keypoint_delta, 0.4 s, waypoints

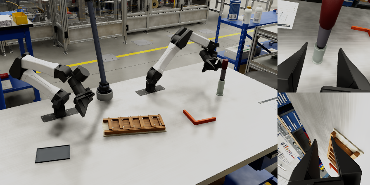R -255 766 1184, 54 59 -60, -28 80 53, 30. L 522 708 1667, 31 36 -88, -95 1 -33, 65. Camera 873, 1 48 88, 100 -2 0

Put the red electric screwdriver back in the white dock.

done
